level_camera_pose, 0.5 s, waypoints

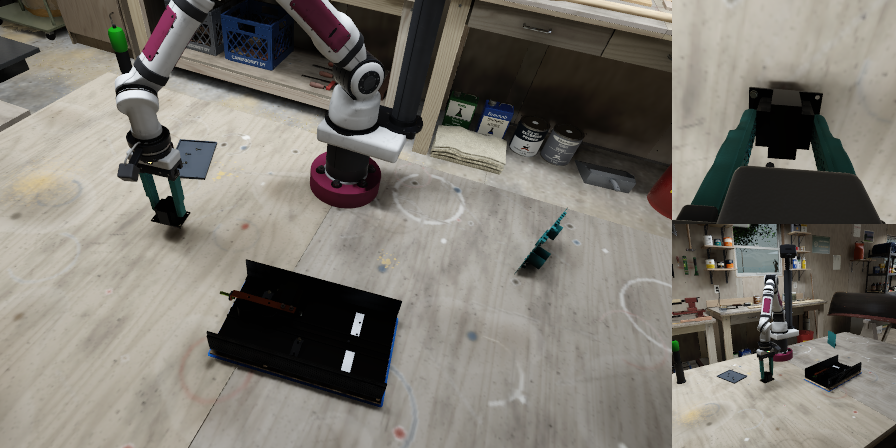R -284 603 602, 0 100 0, 97 0 -23, 42. Camera 1432, 6 72 69, 100 -8 0
R429651401500600500597500477042

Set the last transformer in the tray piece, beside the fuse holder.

R443634385500600500587500549032
